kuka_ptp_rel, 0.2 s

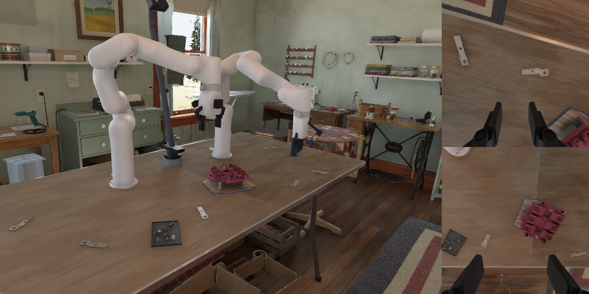R joints 49 -16 -11 122 -3 74 -141, 379 -97 1058, 0 0 -100, 0 100 0, 89. L joints 61 23 -67 113 25 60 -3, 565 330 932, -1 1 -100, 25 -97 -1, 40. Camera 1310 -1024 1345, -66 70 -28, 72 69 3

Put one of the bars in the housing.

L: PTP_REL {A1 -1.62, A2 7.28, A3 0.54, A4 -2.85, A5 7.34, A6 1.02, A7 15.77}
